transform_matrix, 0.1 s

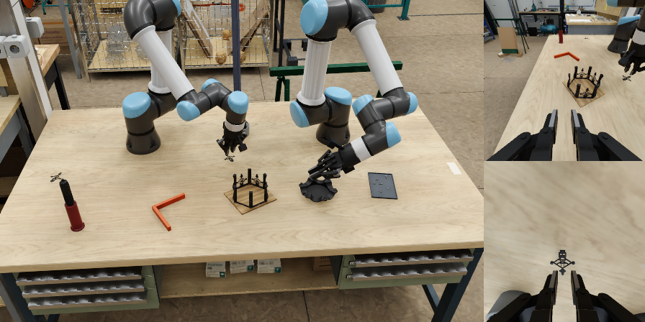R 198 -45 61, -27 -12 -96, 45 -89 -1, 20. L 521 241 179, -1 -84 -54, -100 1 0, 20. Camera 1720 -78 1168, -79 4 -61, 6 100 -1
right matrix: 0.853 0.447 -0.269 0.198 0.429 -0.894 -0.125 -0.045 -0.296 -0.009 -0.955 0.061; gripper: 0.020
left matrix: -0.002 -1.000 -0.009 0.521 -0.538 0.009 -0.843 0.241 0.843 0.003 -0.538 0.179; gripper: 0.020

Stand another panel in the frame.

right matrix: 0.853 0.447 -0.269 0.199 0.429 -0.894 -0.125 -0.043 -0.296 -0.009 -0.955 0.054
left matrix: -0.003 -1.000 -0.009 0.521 -0.538 0.009 -0.843 0.240 0.843 0.002 -0.538 0.179
